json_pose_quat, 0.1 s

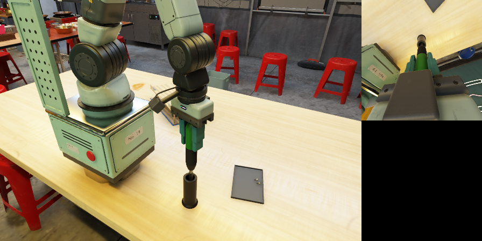R 0 -322 221, 3 -1 -100, -27 -96 0, 30. Camera -430 -567 579, 72 46 -51, 54 -84 -1
{"arm": {"position": [0.000, -0.322, 0.221], "rotation": [0.002, 0.991, -0.135, 0.016], "gripper": 0.030}}

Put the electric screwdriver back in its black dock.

{"arm": {"position": [-0.002, -0.322, 0.195], "gripper": 0.000}}
